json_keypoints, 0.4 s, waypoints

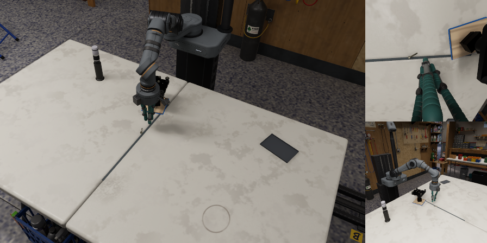R 655 83 56, -4 -4 -100, -77 -64 6, 16. Base. Camera 1547 648 1098, -65 -29 -71, -44 90 4
{"arm": {"points": [660.2, 87.8, 175.4, 668.7, 94.3, 54.5, 640.9, 71.1, 56.8]}, "base": [0.0, 0.0, 0.000]}

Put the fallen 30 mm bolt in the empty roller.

{"arm": {"points": [672.2, 80.6, 178.3, 678.6, 97.6, 58.0, 668.9, 58.4, 58.7]}, "base": [0.0, -0.1, 0.000]}
